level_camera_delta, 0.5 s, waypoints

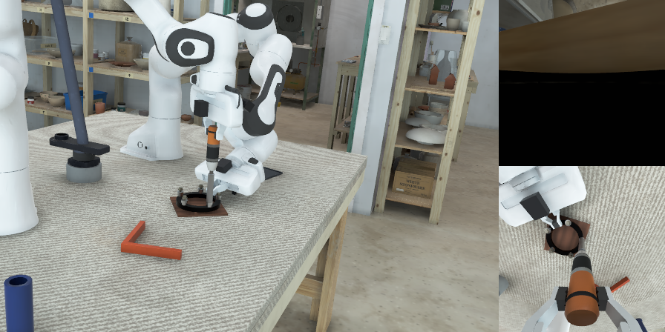R -62 306 1276, 0 100 0, 56 0 -83, 32. L -59 492 1366, -55 41 -73, 80 0 -60, 0. Camera 528, 3 29 96, 100 -9 0

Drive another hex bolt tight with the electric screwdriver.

R477477500500500501470 L500504500501500500500
